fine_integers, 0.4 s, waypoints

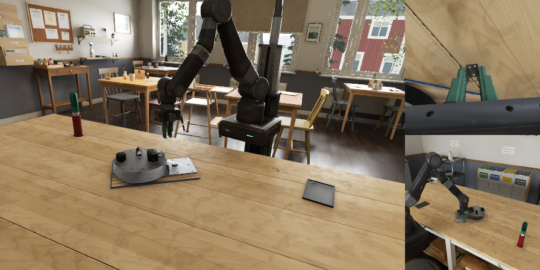R 475 -227 836, 0 -1 -100, -94 35 0, 17. Base. Camera 1284 478 1227, -79 -50 -34, -55 83 5
47477,-22660,83564,17822,-25788,133,1722,0,0,0

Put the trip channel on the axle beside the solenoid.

59218,-23375,86110,14665,-27722,106,1115,0,1,0
